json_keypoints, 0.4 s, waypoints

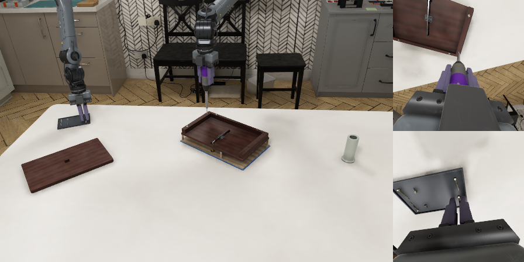R -3 -437 23, 22 2 -97, -8 100 0, 12. L 195 109 225, -1 0 -100, -74 -68 0, 35. Base. Camera 1465 -169 812, -83 15 -54, 20 98 -5
{"right": {"points": [-29.8, -439.2, 140.0, -1.6, -453.0, 23.1, -4.1, -421.6, 23.0]}, "left": {"points": [195.6, 108.8, 344.8, 174.7, 90.1, 225.0, 215.1, 127.3, 224.7]}, "base": [0.0, 0.0, 0.000]}

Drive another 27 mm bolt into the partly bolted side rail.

{"right": {"points": [-24.6, -438.5, 139.6, 3.7, -452.2, 22.7, 1.1, -420.8, 22.6]}, "left": {"points": [195.1, 108.8, 343.4, 178.2, 93.7, 223.5, 211.3, 124.2, 223.4]}}
